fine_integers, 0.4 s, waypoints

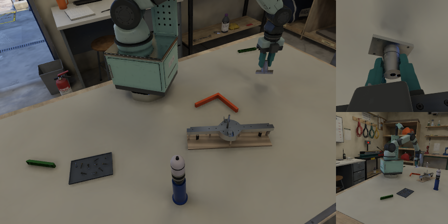R -192 515 101, -2 -1 -100, 43 -90 0, 27. Camera 798 422 670, -68 -28 -68, -32 94 -7
-19224,51519,10084,30607,6982,-375,2690

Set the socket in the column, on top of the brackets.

-4864,50194,13452,30096,9089,63,1981
